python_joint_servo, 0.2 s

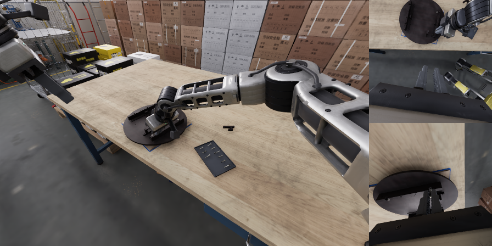R joints 91 16 -110 77 -100 49 -145, 573 -11 64, 37 23 -90, -53 84 -1, 6. L joints 110 50 -87 96 -71 87 -10, 477 185 307, 18 -29 -94, -85 -52 0, 16. Torso joints 351. Base. Head -13 40. Camera 123 -19 474, 75 -17 -64, -22 -97 0
right.servo_j([1.586, 0.275, -1.916, 1.338, -1.752, 0.859, -2.523])
right.gripper.move(0.006)
left.servo_j([1.920, 0.877, -1.522, 1.676, -1.240, 1.516, -0.168])
left.gripper.move(0.016)
torso.move(0.351)
base.move(0.000, 0.000, 0.000)
head.move(-0.225, 0.698)

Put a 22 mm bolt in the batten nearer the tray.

right.servo_j([1.580, 0.273, -1.919, 1.335, -1.755, 0.854, -2.522])
right.gripper.move(0.002)
left.servo_j([1.920, 0.877, -1.522, 1.675, -1.239, 1.517, -0.170])
